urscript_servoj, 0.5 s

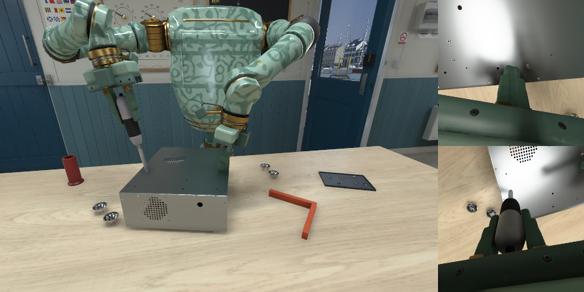R joints 75 59 -69 107 -126 106 24, 458 -272 256, 3 19 -98, 20 96 19, 31. L joints 92 -2 -121 62 133 -65 133, 488 -42 119, -11 -20 -97, -87 49 0, 0. Torso joints 370. Base. Camera 981 -118 364, -93 13 -35, 14 99 -1
servoj([1.3061, 1.0300, -1.2039, 1.8636, -2.2036, 1.8419, 0.4186]) # right
rq_move(184) # right
servoj([1.6004, -0.0267, -2.1079, 1.0789, 2.3202, -1.1268, 2.3131]) # left
rq_move(255) # left
set_torso([0.370])
set_base([0.000, 0.000, 0.0000])

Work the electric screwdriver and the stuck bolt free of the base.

servoj([1.2801, 1.0479, -1.1719, 1.8560, -2.1554, 1.8025, 0.4081]) # right
rq_move(207) # right
servoj([1.5857, -0.0321, -2.1123, 1.0614, 2.3174, -1.1278, 2.3050]) # left
rq_move(254) # left
